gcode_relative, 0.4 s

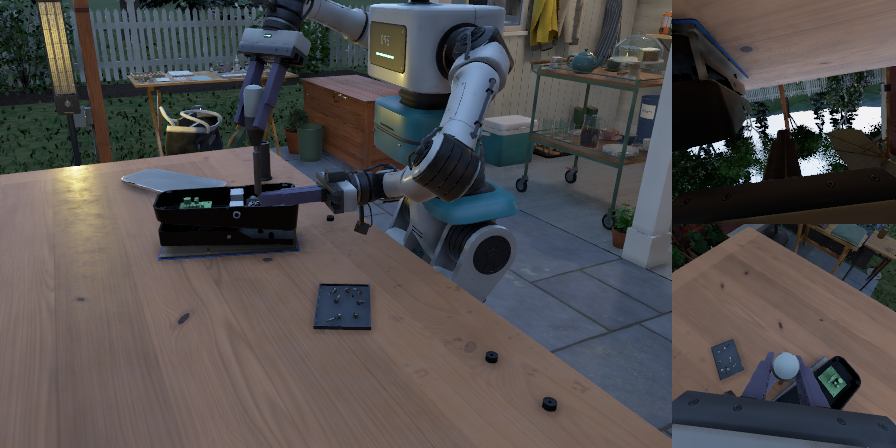R 484 185 1063, 40 30 -87, 60 -80 1, 37. L 462 180 907, 100 0 -1, 0 100 0, 0. Base. Camera 646 1205 1282, -28 -88 -38, -95 30 0

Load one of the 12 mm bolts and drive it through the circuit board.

T1 G91 G1 X0.0 Y0.0 Z0.0 A0.0 B0.0 C0.0 S26.7
T2 G91 G1 X0.0 Y0.0 Z0.0 A0.0 B0.0 C0.0 S14.0
